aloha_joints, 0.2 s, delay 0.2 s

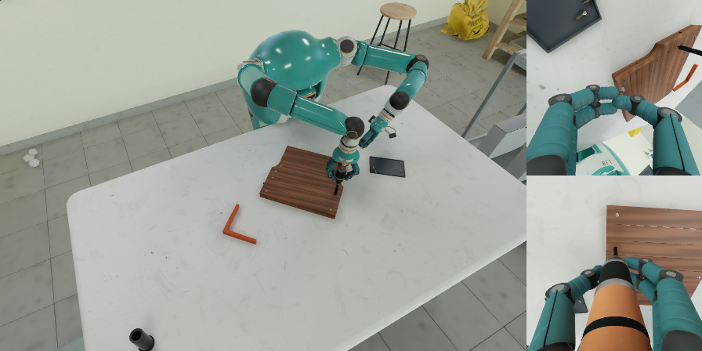R joints 138 49 -110 78 -60 75 0, 591 -105 149, 1 0 -100, -66 -76 -1, 25, tips 0 -21 145, 12 22 146, -12 19 146. L joints 85 73 -53 117 -76 62 -9, 460 98 94, -1 -57 -82, 38 -76 52, 0, tips 0 6 129, 12 -3 130, -12 -3 130. Torso joints 373. Base. Camera 1151 -687 1065, -58 27 -77, 44 90 -1
[1.478, 1.277, -0.932, 2.034, -1.329, 1.087, -0.165, 0.00, 0.000, 0.006, 0.129, 0.012, -0.003, 0.130, -0.012, -0.003, 0.130, 2.414, 0.847, -1.912, 1.354, -1.050, 1.304, -0.008, 0.20, 0.000, -0.021, 0.145, 0.012, 0.022, 0.146, -0.012, 0.019, 0.146, 0.373, 0.000, 0.000, 0.000]

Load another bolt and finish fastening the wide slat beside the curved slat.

[1.364, 1.278, -0.835, 2.082, -1.314, 0.997, -0.719, 0.00, 0.000, 0.005, 0.128, 0.012, -0.002, 0.129, -0.012, -0.002, 0.129, 2.402, 0.844, -1.916, 1.356, -1.055, 1.291, -0.006, 0.08, 0.000, -0.005, 0.139, 0.012, 0.008, 0.142, -0.012, 0.009, 0.143, 0.373, 0.000, 0.000, 0.000]
